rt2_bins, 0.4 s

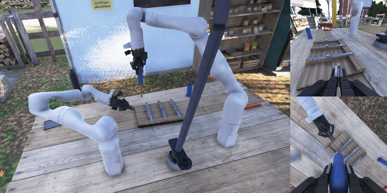R 419 88 1127, 0 -1 -100, 65 -76 1, 32. L 433 170 852, -32 -87 -38, -94 33 3, 2. Camera -545 268 1596, 81 -17 -56, -24 -97 -5

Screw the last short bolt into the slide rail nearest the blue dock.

0 128 128 128 128 128 128 189 127 122 127 123 124 126 253
